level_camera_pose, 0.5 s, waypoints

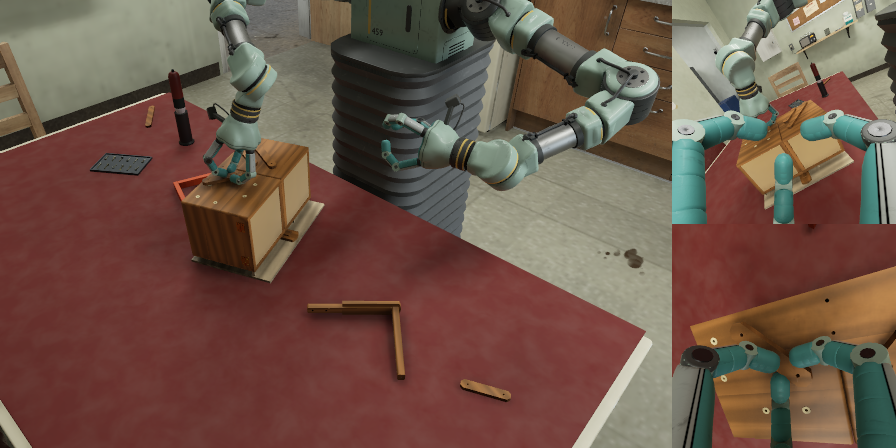R -242 658 1023, -31 94 -9, 87 33 36, 15, tips 0 -13 129, 15 5 131, -16 5 131. L 98 525 989, -85 -3 53, 53 -4 85, 34, tips 0 25 133, 22 -13 133, -22 -13 133. Base. Camera 835, 0 61 79, 100 1 0
R439664506469594491587533536015t500500500i500500500m500500500 L525631497415497553553496585034t500500500i500500500m500500500 B500500500

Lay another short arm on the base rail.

R439666506468594491587533536000i494500497m506500497 L525631497415497553553496585035
